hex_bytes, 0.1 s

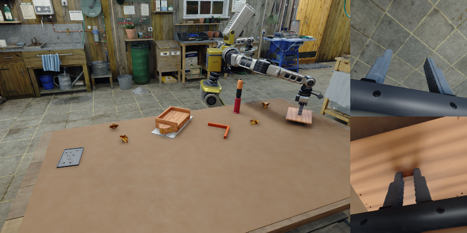R 809 597 1280, 0 100 0, -50 0 -87, 17. L 731 464 2230, 0 100 1, -69 0 72, 55. Base. Camera 1407, 0 44 90, 100 0 0

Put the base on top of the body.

7C477C74B80280175FFFF8008008008008008007FE800800800
